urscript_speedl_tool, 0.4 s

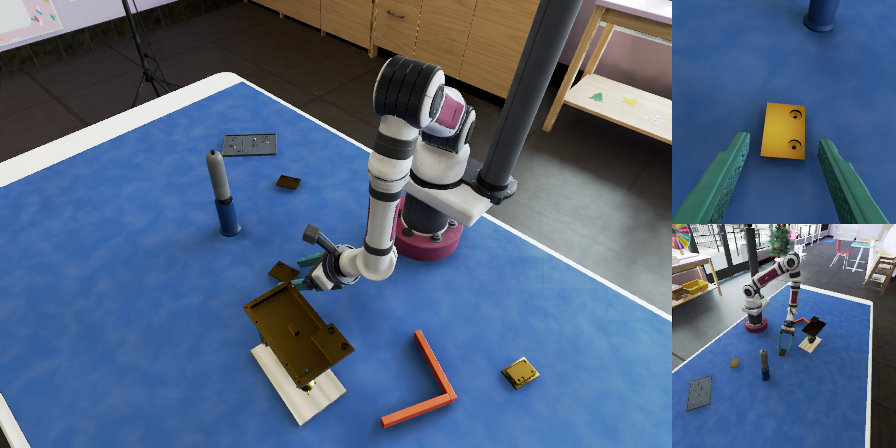R -71 704 523, -61 70 38, 52 -1 86, 60. Camera 724, 2 73 69, 100 -2 0

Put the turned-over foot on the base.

speedl(in_tool([0.036, 0.003, 0.009, -0.01, -0.90, -0.03]), a=5)
rq_move(65)
